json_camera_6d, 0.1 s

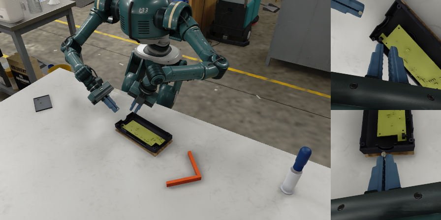R -224 -5 1227, 66 74 11, -52 55 -65, 2. L -131 -6 1147, -45 60 66, 86 49 14, 10. Base. Camera 854, 0 -77 -64
{"right": {"position": [-0.224, -0.005, 1.227], "rotation": [0.545, -0.376, -0.750, -0.517, 0.553, -0.653], "gripper": 0.002}, "left": {"position": [-0.131, -0.006, 1.147], "rotation": [0.243, -0.629, 0.739, 0.860, 0.492, 0.137], "gripper": 0.010}, "base": [0.000, 0.000, 0.000]}

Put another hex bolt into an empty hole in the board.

{"right": {"position": [-0.224, -0.004, 1.227], "rotation": [0.543, -0.377, -0.750, -0.517, 0.554, -0.652], "gripper": 0.000}, "left": {"position": [-0.144, -0.015, 1.152], "rotation": [-0.068, -0.811, 0.581, 0.873, 0.234, 0.428], "gripper": 0.010}, "base": [0.000, 0.000, 0.000]}
